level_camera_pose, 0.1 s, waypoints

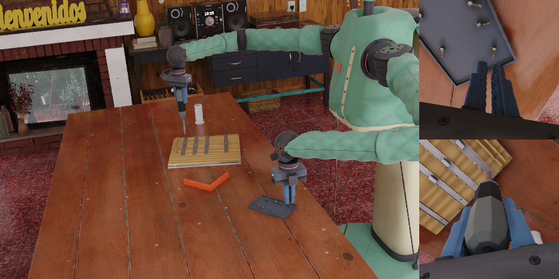R -186 683 2093, 0 100 0, -83 0 56, 34. L 206 856 1431, 0 100 0, 98 0 22, 8. Camera 1659, -3 39 92, 100 8 0
R454671773500600500417500556034 L551714608500600500598500522008

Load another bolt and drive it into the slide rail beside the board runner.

R454672773500600501417500556000 L551714608500600501598499522009
